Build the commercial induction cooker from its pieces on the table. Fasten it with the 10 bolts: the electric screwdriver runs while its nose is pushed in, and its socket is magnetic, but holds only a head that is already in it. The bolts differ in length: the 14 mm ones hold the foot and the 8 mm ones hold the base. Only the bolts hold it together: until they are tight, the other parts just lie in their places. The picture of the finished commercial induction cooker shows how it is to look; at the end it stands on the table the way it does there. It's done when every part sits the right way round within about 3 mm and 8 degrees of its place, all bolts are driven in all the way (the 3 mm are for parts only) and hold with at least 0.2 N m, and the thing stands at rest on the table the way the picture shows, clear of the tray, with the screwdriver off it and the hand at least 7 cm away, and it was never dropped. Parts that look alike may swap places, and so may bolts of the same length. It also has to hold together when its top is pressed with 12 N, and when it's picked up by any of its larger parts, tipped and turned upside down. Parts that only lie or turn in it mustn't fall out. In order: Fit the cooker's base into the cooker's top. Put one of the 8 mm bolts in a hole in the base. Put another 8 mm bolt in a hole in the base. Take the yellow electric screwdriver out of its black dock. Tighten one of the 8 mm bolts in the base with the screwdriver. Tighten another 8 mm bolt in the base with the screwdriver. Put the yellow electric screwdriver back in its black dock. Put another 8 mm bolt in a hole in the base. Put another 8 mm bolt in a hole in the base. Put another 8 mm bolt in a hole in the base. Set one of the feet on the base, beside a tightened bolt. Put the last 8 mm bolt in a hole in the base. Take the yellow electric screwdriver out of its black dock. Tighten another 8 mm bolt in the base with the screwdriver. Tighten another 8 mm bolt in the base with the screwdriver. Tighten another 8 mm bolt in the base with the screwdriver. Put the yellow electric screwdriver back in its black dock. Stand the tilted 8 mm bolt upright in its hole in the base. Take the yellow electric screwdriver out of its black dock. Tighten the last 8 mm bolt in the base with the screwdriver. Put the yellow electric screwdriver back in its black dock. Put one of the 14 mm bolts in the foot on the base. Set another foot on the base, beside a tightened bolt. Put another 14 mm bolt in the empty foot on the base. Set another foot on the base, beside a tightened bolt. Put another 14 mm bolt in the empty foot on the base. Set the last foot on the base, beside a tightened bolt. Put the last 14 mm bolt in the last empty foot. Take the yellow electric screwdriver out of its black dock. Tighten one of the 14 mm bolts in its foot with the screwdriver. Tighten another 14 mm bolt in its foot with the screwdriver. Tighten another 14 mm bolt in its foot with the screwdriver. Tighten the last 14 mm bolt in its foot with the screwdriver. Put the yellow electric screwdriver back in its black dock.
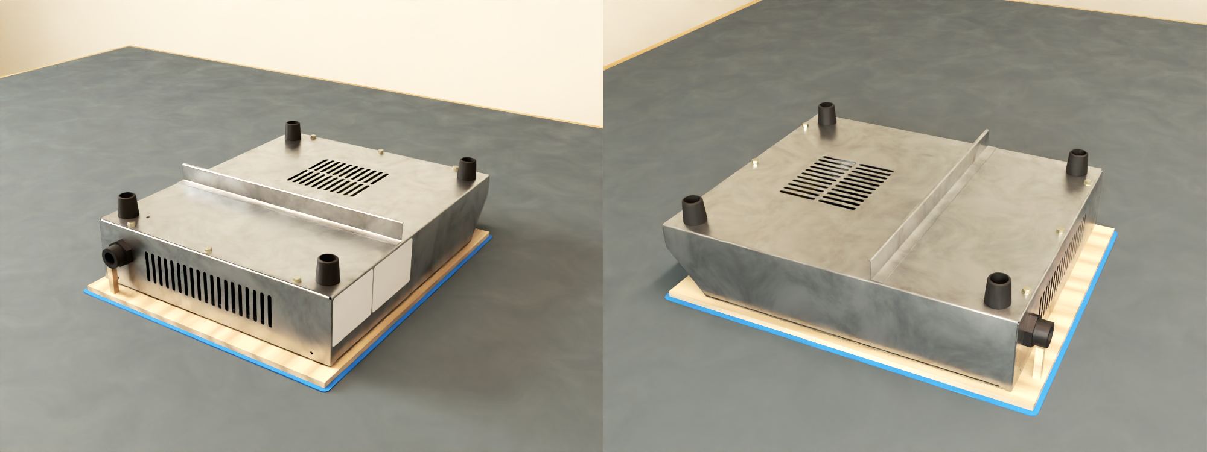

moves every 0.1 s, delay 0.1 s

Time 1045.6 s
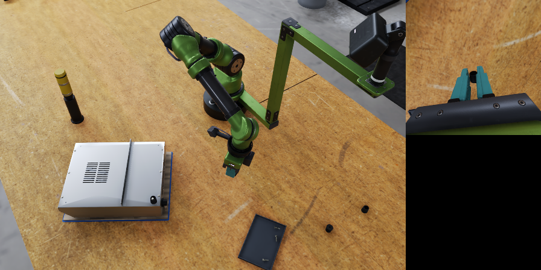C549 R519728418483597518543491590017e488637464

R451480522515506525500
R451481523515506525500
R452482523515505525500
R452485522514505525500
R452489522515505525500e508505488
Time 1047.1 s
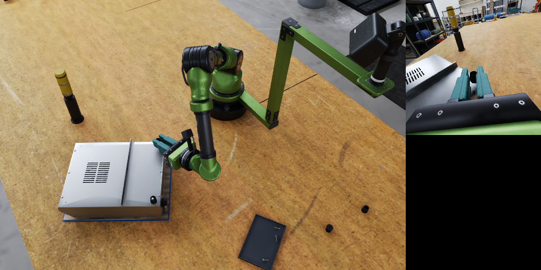C549 R465723442427518566567500574017e500647446

hold
R500501499
hold
hold
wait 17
R500501500e496501501
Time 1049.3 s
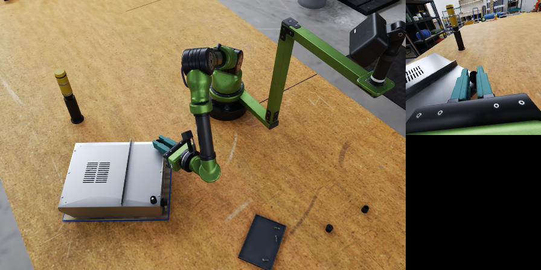C549 R465724441427518566567500574017e499648446

hold
R500502500
hold
R500501501
hold
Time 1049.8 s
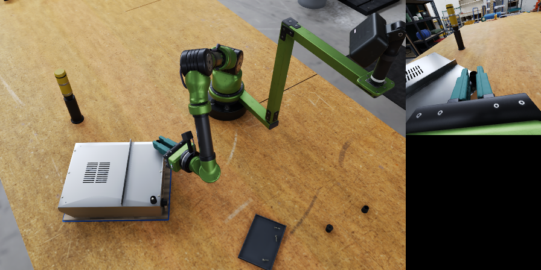C549 R465724442427518566567500575017e498649445

hold
R500501500
hold
hold
hold
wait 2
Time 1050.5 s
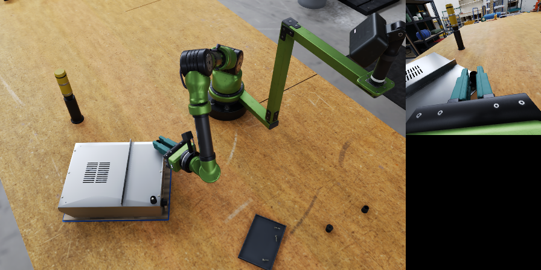C549 R465725442427518566567500574017e498649445

hold
hold
hold
hold
hold
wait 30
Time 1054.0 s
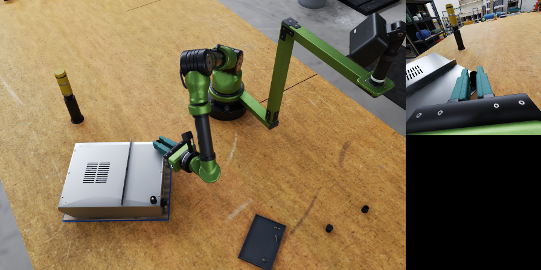C549 R465725442427518566567500574017e498649445

hold
hold
hold
hold
hold
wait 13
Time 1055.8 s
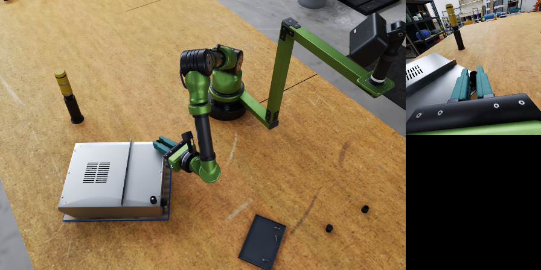C549 R465725442427518566567500574017e498649445

hold
hold
hold
hold
hold
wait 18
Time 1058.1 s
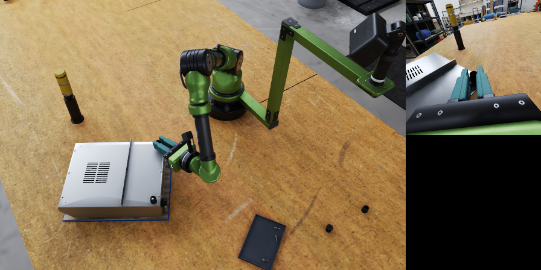C549 R465725442427518566567500574017e498649445

hold
R500500500500500500515
R500500500500500500508
hold
hold
hold
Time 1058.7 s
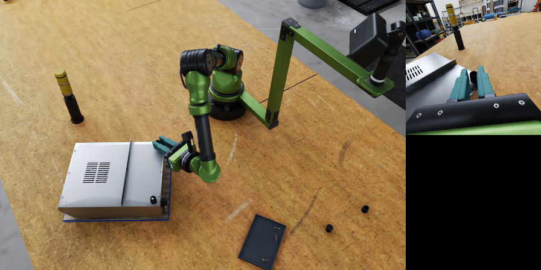C549 R465725442427518566567500575025e498649445

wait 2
R500498500
R500495500
R501491500
R502489499500500499500
R504489497499499498500
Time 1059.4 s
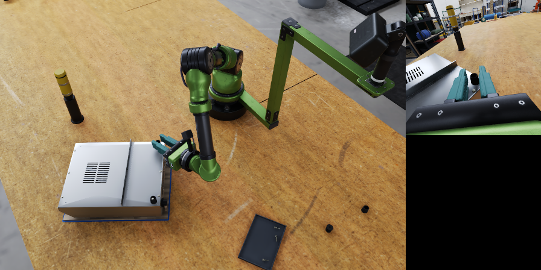C549 R465723442427518566567500574025e499647446

R508491493498499496500
R514494488496499494500
R521498483494498491495
R529500477492497487500
R536501472491496484492e501494505
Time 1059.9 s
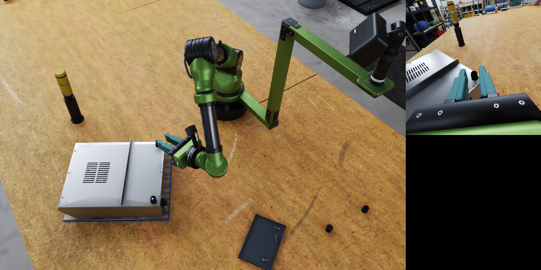C549 R472719437428529563565498576025e502642449

R541502467491496482500
R544504466490496481496
R545506466490495481500
R545508465490495482500e499507494
R546509464491495482500
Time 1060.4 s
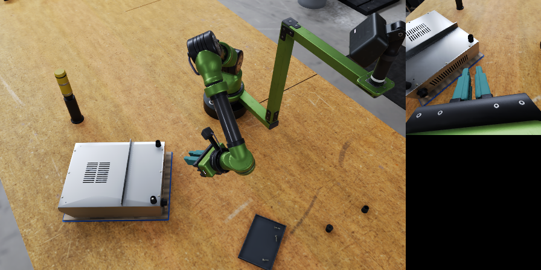C549 R494720420439562549557491582013e503641450

R545510464491494481500
R545510465491493481500
R546511466490494482500e499515489
R547511465490494482500
R548511465490493483500
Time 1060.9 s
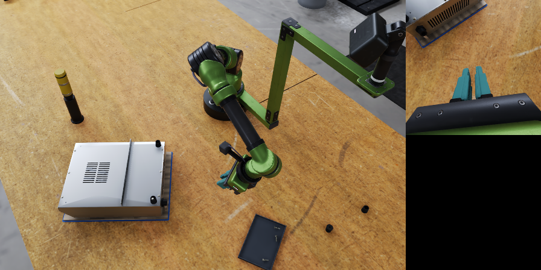C549 R519725401460586531544488589013e504647445

R548512467490493483500e503520487
R547513469490493483500
R545512470489493484500
R542511472490493486500
R535510477492494489500
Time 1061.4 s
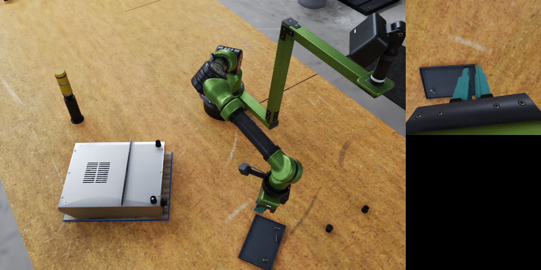C549 R545731383486598511528494596013e507657438

R526508483494496491500e502515493
R516505489495498494500
R508503493497499497500
hold
hold
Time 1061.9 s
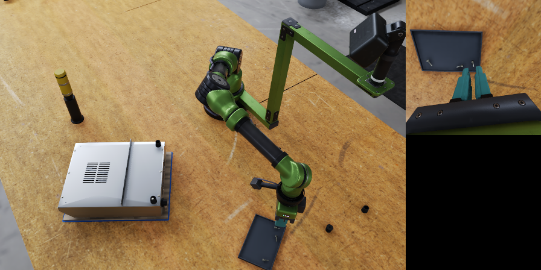C549 R557734375500600500521500598013e509663434

hold
hold
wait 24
R498502501
R495506501
R491511502
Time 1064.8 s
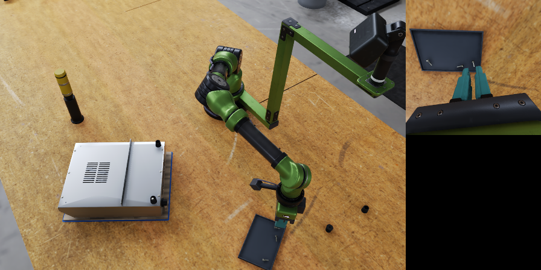C549 R557735375500600500521500598013e509663434

R487516504
R487517503
R491515502
R495512501
R499509501
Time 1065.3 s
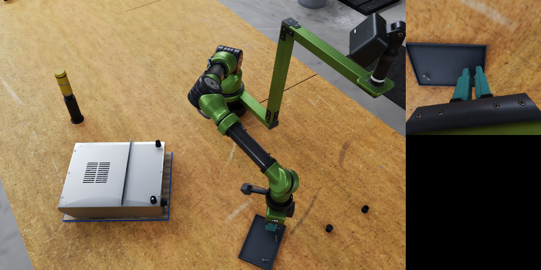C549 R551743377500600500521500598013e504665435

R500505500
hold
hold
R501500500
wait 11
R500501501
hold
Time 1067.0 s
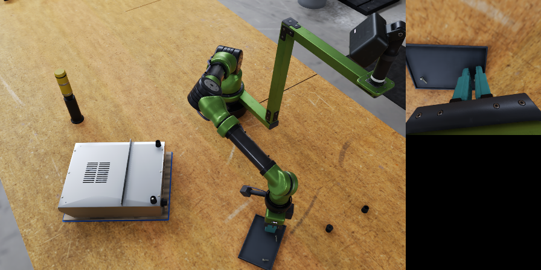C549 R552745377500600500521500598013e503667434

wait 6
R500500501500500500487
hold
hold
hold
hold
